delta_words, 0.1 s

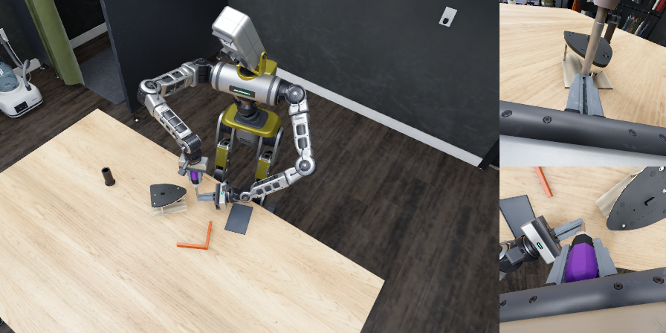R -163 1250 977, 1 100 -1, -98 1 18, 32. L -151 1389 978, -98 18 1, 1 0 100, 3. Base. Camera 2222, 4 76 64, 100 -5 0

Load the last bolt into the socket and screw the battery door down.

R down 3 tipaway 0 close 31 L left 1 up 3 tipleft 1 open 3 B500500500
